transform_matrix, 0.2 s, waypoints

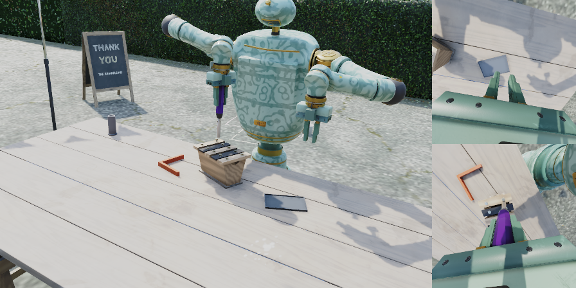R 392 -74 292, 0 0 -100, -93 38 0, 28. L 418 311 239, 0 0 -100, 1 100 0, 20. Base. Camera 1628 649 692, -80 -47 -38, -52 85 4
right matrix: -0.376 -0.927 0.001 0.392 -0.927 0.376 0.002 -0.074 -0.002 0.000 -1.000 0.292; gripper: 0.028
left matrix: -1.000 0.009 -0.004 0.418 0.009 1.000 0.003 0.311 0.005 0.003 -1.000 0.239; gripper: 0.020
base: 0.000 0.000 0.000

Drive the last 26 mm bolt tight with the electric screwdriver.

right matrix: -0.380 -0.925 -0.004 0.388 -0.925 0.380 0.001 -0.085 0.000 0.004 -1.000 0.289; gripper: 0.000
left matrix: -1.000 0.008 0.009 0.418 0.008 1.000 0.006 0.310 -0.009 0.006 -1.000 0.238
